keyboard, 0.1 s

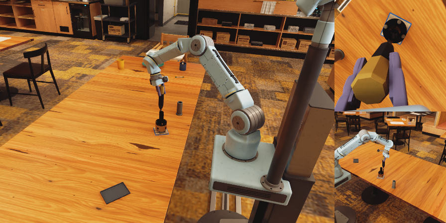R -15 627 1312, 27 93 -23, -66 0 -75, 30. Base. Camera 881, 2 49 87, 100 -4 0

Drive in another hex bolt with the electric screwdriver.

> d5 r5 x9
